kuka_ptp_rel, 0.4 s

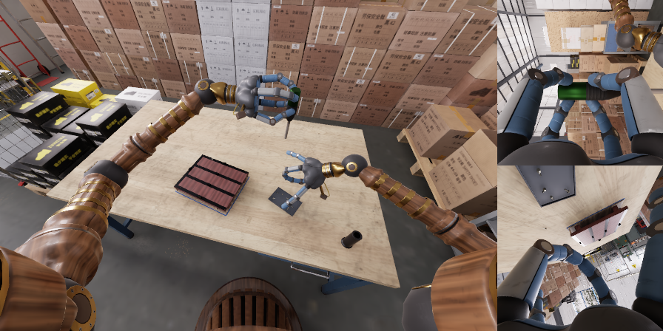R joints 81 62 -104 119 89 -48 -56, 596 -168 167, 26 74 -62, -4 66 75, 0, tips 0 -8 162, 134 0 167, 0 8 162, -134 0 167. L joints 34 63 -69 100 133 -49 -14, 641 -139 525, -18 -98 -1, -69 13 -71, 43, tips 0 33 177, 32 1 177, -1 -30 177, -30 -1 177. Torso joints 356. Base. Head 0 50. Camera 114 -2 836, 64 0 -77, 0 -100 0

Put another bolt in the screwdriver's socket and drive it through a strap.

R: PTP_REL {A1 4.66, A2 -6.78, A3 1.36, A4 -3.65, A5 13.16, A6 0.94, A7 11.17}
L: PTP_REL {A1 -0.02, A2 0.09, A3 0.05, A4 0.00, A5 0.03, A6 0.01, A7 0.08}
L: GRIP(28.0)
SET_torso({t1 -1.1})
